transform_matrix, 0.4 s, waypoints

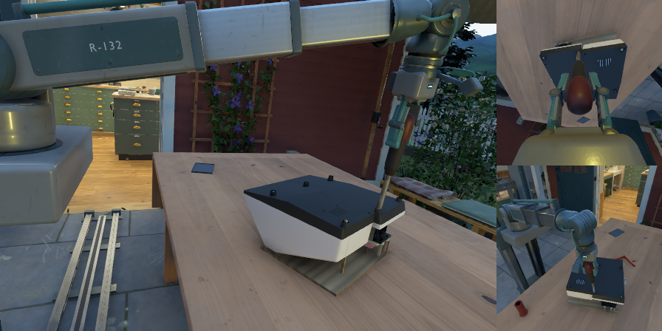R 764 -128 1086, 6 12 -99, -96 -27 -9, 33. Base. Camera 261 -583 1163, 35 90 -26, 94 -33 10
matrix: 0.275 -0.960 0.062 0.764 -0.956 -0.266 0.123 -0.128 -0.102 -0.093 -0.990 1.086; gripper: 0.033
base: 0.000 0.000 0.000

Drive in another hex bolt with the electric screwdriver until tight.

matrix: 0.274 -0.960 0.063 0.764 -0.957 -0.265 0.120 -0.127 -0.099 -0.093 -0.991 1.082; gripper: 0.015
